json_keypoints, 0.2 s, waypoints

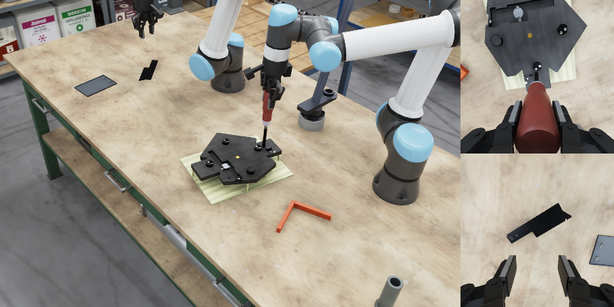R 261 -720 191, 0 0 -100, 98 21 0, 50. L 302 34 260, 4 -3 -100, -38 -93 1, 36. Camera 1241 849 1063, -53 -55 -64, -74 67 4
{"right": {"points": [261.3, -719.1, 310.8, 227.1, -726.9, 190.8, 295.6, -712.3, 190.7]}, "left": {"points": [297.5, 36.9, 379.5, 291.5, 7.6, 260.0, 312.4, 59.4, 259.3]}}

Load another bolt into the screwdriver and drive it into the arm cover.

{"left": {"points": [296.8, 35.2, 378.5, 292.2, 9.9, 259.0, 309.7, 53.1, 258.3]}}
